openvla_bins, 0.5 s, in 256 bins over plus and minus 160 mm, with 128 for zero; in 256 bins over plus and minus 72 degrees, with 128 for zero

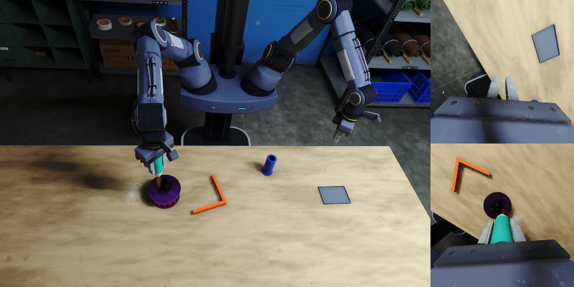R -186 73 921, -8 64 77, -66 54 -52, 35. L 486 -23 1154, -8 63 77, -44 67 -60, 14. Base. Camera 987, 8 -63 -77

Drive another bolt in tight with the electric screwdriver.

128 129 129 128 128 128 0 128 128 128 128 128 128 31 128 128 128
